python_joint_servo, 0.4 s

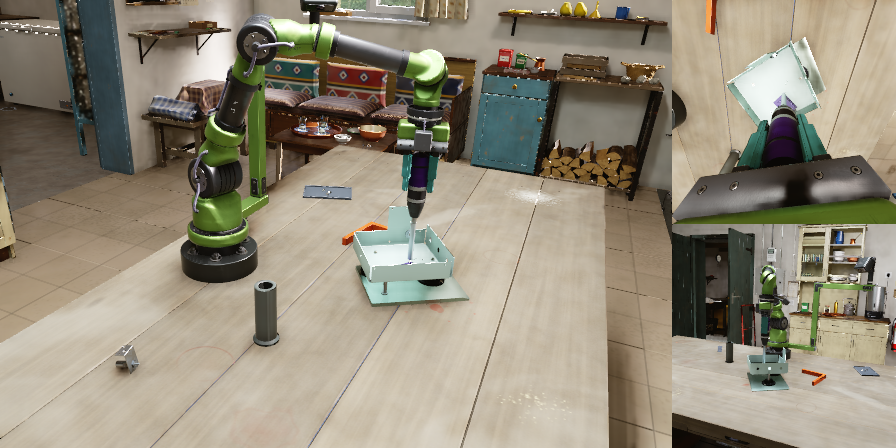R joints 16 21 40 87 -42 93 71, 413 99 999, 1 -2 -100, 96 28 0, 37. Camera 668 -895 1361, -36 84 -41, 91 41 4
arm.servo_j([0.285, 0.358, 0.691, 1.515, -0.730, 1.624, 1.241])
arm.gripper.move(0.037)

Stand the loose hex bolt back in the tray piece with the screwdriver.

arm.servo_j([0.282, 0.352, 0.689, 1.492, -0.738, 1.659, 1.220])
arm.gripper.move(0.001)
